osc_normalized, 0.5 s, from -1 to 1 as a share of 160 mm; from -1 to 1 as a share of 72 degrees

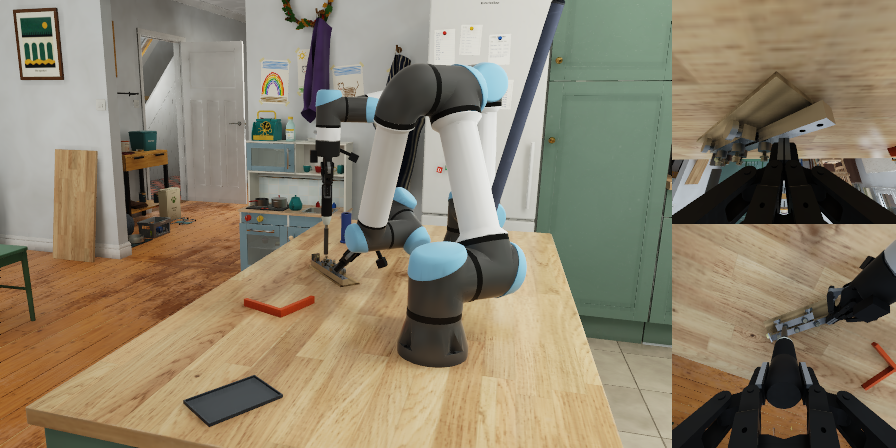R 457 -73 262, 2 0 -100, -39 92 -1, 33. L 380 33 52, 65 -2 -76, 3 100 0, 0. Camera -58 1540 522, 28 -94 -21, -96 -29 1

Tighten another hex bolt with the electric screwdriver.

[-0.008, 0.002, -0.002, 0.000, 0.000, 0.000, 0.45, -0.001, -0.001, 0.006, 0.000, 0.000, 0.000, 1.00]
